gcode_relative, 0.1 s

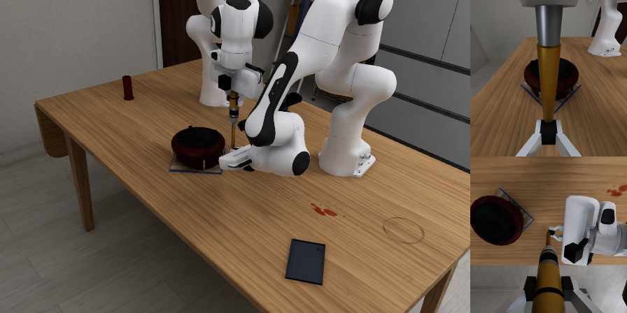R 439 202 314, 2 0 -100, 0 100 0, 29. L 439 214 138, 0 -95 -31, -100 0 0, 0. Camera 1236 1090 859, -57 -63 -53, -75 66 3

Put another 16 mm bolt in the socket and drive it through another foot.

T1 G91 G1 X0.1 Y0.0 Z-0.7 A0.0 B0.0 C0.0 S0.2
